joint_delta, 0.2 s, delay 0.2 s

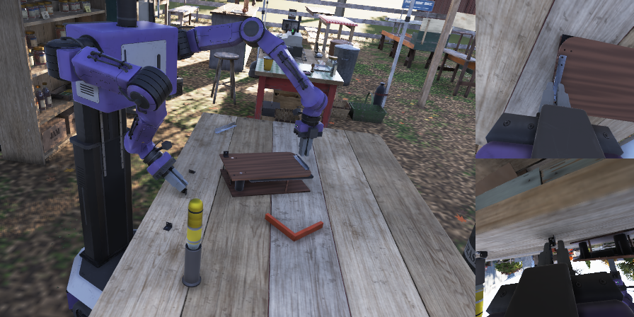R joints 91 -4 29 127 -137 -106 3, 333 -38 30, 76 22 -61, -28 96 0, 14. L joints 113 22 15 65 -13 -60 -22, 611 343 117, 1 1 -100, -68 -74 -1, 9. Torso joints 775. Base. Camera 1010 -873 685, -44 78 -45, 84 53 10

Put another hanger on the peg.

R494496496491496504502500 L505500500501502494502501 B500500500
